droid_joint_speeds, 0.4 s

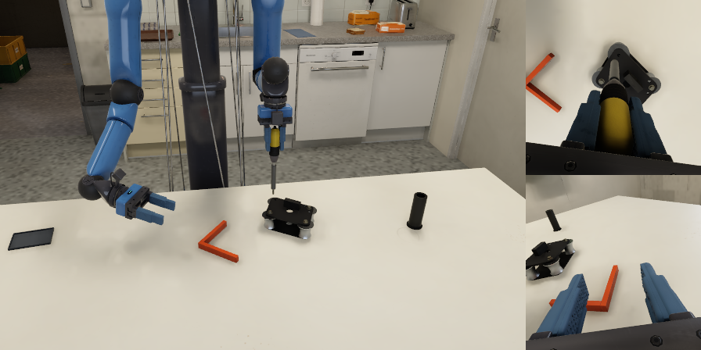R joints 21 5 56 82 -81 63, 479 -134 137, 41 89 -19, 91 -42 -1, 60. L joints -5 -17 132 0 -109 5, 336 194 247, 10 -1 -99, 0 100 -1, 30. Torso joints 819. Base. Camera 1479 -25 802, -86 14 -49, 16 99 1

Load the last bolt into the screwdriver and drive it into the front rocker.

[0.00, -0.01, 0.02, 0.00, 0.00, 0.00, 0.36, 0.08, -0.03, -0.11, 0.02, 0.10, -0.07, 1.00, 0.000, 0.000, 0.000, 0.000]
